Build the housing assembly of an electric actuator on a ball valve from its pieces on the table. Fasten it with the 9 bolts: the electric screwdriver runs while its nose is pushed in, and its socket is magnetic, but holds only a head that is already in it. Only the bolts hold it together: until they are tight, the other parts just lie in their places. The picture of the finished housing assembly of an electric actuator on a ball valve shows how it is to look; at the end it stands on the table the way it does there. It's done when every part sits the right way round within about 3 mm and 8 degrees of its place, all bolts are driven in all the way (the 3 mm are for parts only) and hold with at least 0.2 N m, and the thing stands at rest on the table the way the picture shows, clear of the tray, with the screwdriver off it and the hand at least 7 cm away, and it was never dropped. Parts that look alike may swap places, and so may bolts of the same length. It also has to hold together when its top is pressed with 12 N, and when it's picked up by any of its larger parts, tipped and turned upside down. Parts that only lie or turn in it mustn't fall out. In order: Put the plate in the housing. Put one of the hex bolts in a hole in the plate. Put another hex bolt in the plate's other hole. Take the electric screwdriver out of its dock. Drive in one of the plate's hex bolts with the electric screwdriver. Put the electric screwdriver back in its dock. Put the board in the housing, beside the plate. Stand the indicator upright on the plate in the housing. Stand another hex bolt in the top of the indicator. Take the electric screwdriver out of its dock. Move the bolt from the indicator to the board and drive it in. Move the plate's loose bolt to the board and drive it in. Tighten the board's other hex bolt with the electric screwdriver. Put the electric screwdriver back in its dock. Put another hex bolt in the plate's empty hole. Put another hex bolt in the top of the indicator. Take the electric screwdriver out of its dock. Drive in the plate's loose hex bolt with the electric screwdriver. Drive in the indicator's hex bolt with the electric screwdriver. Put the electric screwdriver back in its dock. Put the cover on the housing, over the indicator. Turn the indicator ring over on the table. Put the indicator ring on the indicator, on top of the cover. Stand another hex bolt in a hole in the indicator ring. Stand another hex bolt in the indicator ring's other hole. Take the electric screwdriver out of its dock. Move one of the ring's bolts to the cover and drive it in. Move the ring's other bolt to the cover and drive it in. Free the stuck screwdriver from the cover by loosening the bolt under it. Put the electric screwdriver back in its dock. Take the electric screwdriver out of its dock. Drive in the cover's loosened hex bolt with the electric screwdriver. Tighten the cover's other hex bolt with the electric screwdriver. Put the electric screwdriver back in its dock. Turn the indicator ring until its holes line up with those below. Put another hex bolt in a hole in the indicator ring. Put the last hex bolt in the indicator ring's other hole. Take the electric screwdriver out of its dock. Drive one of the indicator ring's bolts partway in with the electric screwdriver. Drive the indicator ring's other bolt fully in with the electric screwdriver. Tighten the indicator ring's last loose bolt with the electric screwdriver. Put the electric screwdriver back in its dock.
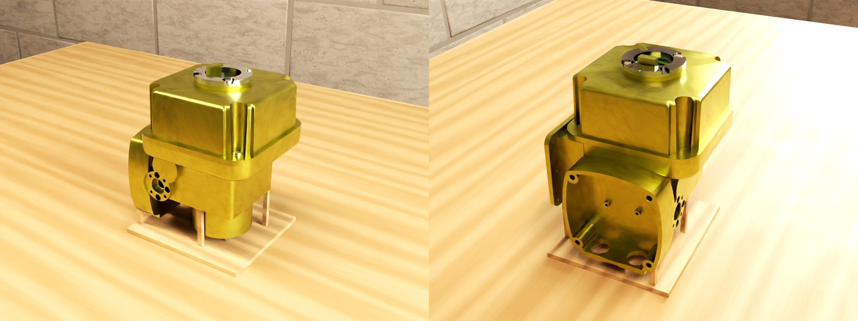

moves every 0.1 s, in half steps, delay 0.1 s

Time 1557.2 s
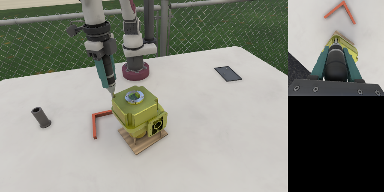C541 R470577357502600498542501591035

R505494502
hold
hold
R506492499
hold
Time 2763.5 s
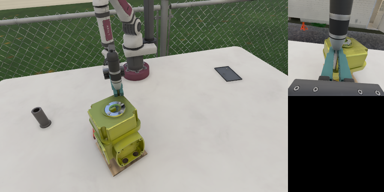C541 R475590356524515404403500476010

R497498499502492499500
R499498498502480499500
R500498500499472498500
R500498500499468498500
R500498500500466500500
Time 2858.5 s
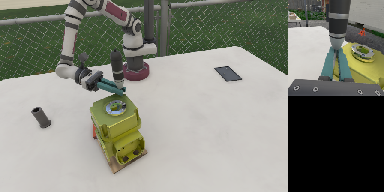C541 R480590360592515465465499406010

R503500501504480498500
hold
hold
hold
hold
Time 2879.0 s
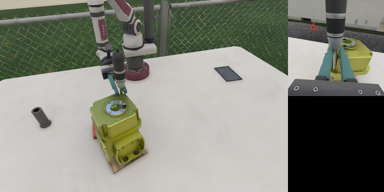C541 R478590358536515408407500463017

hold
hold
hold
hold
hold
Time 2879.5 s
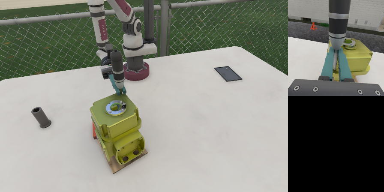C541 R478590358536515408407499463010

R499500498501498497500
R500500500501490497500
R503500501501480497500
R503500501501472497500
R504500503501472497500
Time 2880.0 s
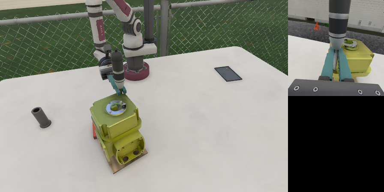C541 R478590358546515412411499454010

R502498504501472497500
R501498502501472497500
R503498501501472497500
R504498503502474499500
R504498503501474497500
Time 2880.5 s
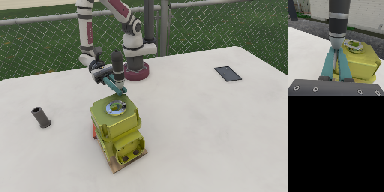C541 R479590359567515428427499432010

R502498504501472497500
R502498504503472496500
R504498503504472498500
R504500503502474499500
R502500504501474497500
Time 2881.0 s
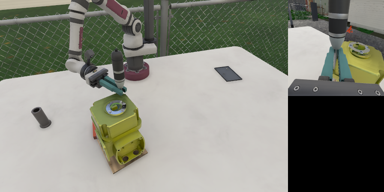C541 R480589360584516448447499415010

R502500504503472496500
R504500503504472498500
R504500503502472499500
R502498504501474497500
R501498502503484496500
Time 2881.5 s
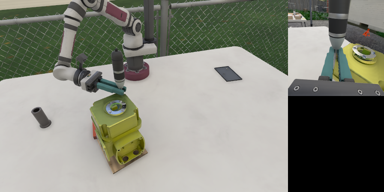C541 R480589361594516471471499404010

R502500499504494498500
hold
R503500501
hold
hold
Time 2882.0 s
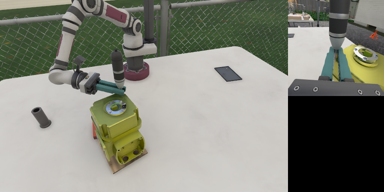C541 R480589361596515475475498403010

hold
hold
hold
hold
R502500499504500498514
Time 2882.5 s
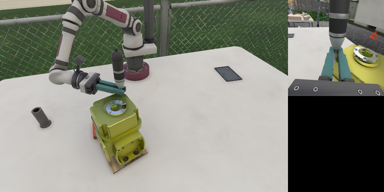C541 R480589361596515476476499403010

R502500499502500499507
hold
hold
R500500500502506499500
R499498498502520499500
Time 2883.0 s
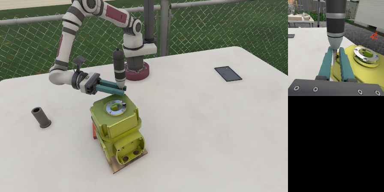C541 R480589361596515476476499403017

R500498496500532500500
R499500494500536500500
R497500495500538500500
R497500495500538500500
R498500496503536501500
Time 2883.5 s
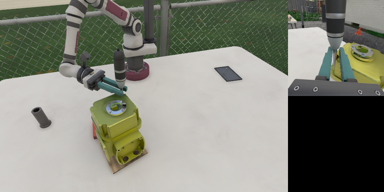C541 R480589360584514448448500415017

R496500497503534501500
R496500497500536500500
R497500495500536500500
R498500496500536500500
R496500497500536500500
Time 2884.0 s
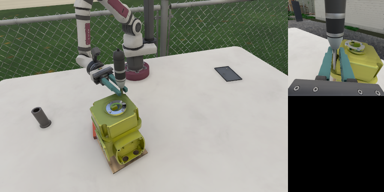C541 R479589359563515424423500436017

R496500497500536500500
R496500497500536500500
R496500497500530500500
R497502499500518500500
hold
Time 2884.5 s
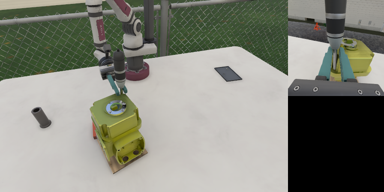C541 R478590358537515408407500462017

hold
R499498498500498500483
hold
R500500500500500500500
hold
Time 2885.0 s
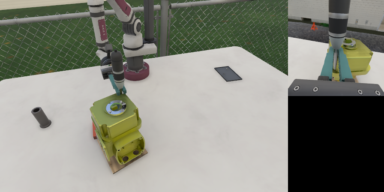C541 R478590358537515408407500463010

hold
hold
R502500499501496497500
R502500499501486497500
R503500501501476497500
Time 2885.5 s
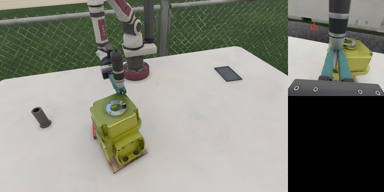C541 R478590358539515409408499461010

R502500499501472497500
R502500499501472497500
R503500501501472497500
R501500502501474497500
R501500502501474497500
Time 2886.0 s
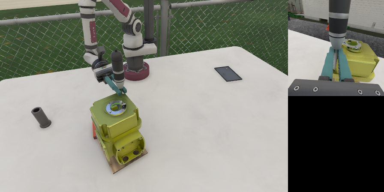C541 R479590359561515422421499438010

R501498502502472499500
R503500501502472499500
R501498502501474497500
R502498504501474497500
R502498504501472497500
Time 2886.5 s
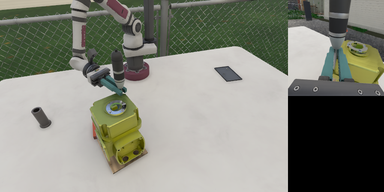C541 R479590359579515440440499420010

R502498504502472499500
R502498504504474498500
R502498504504474498500
R502498504501472497500
R502498504501472497500
